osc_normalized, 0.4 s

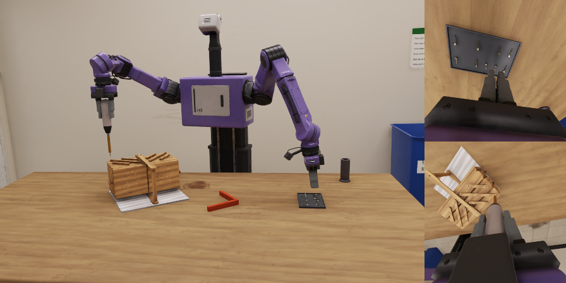R 571 -278 1101, 0 0 -100, 26 -97 0, 35. L 372 538 818, -4 13 -99, -96 -28 0, 8. Base. Camera 1859 765 1324, -89 -39 -21, -40 92 -4

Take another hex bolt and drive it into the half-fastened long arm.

[0.000, 0.000, 0.000, 0.000, 0.000, 0.000, 0.97, -0.006, 0.014, -0.006, 0.011, 0.008, 0.001, 0.81, 0.000, 0.000, 0.000]
